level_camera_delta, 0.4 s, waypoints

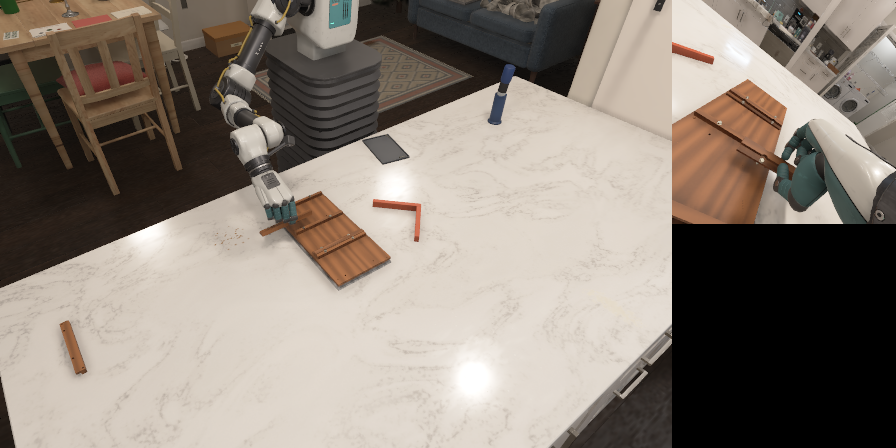R -129 781 872, 13 98 -16, 53 -20 -82, 0, tips 17 35 106, 19 55 108, 7 44 66, -10 42 59, -21 41 53. Base. Camera 832, -1 67 74, 100 1 0

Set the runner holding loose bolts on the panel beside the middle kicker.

R558502533498498499500t500504498i500498498m500500500r500500500l500500500 B500500500
